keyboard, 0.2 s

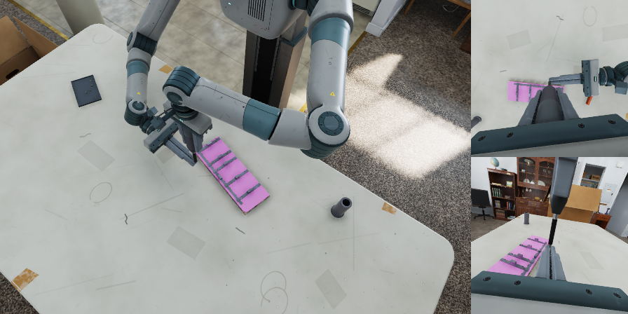R -118 943 484, 77 25 -59, -60 -1 -80, 2. L -106 809 477, 0 100 1, -80 -1 60, 37. Base. Camera 1056, 3 88 47, 100 -3 0

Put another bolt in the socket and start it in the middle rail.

R> d2 f1 s1 k3 l3 x2 L> f2 s1 x37
